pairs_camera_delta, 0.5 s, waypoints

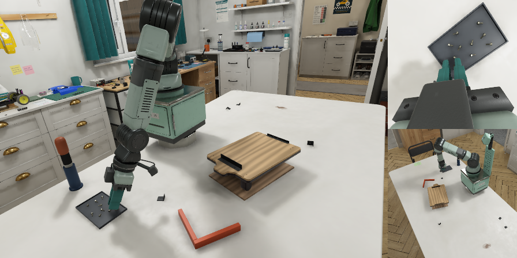R -245 228 720, -31 92 22, -41 -34 85, 12. Camera 517, -8 -91 -41

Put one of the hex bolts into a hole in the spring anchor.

position x=+0 y=+13 z=+7 rotation rx=+0.6 ry=+0.6 rz=-0.2
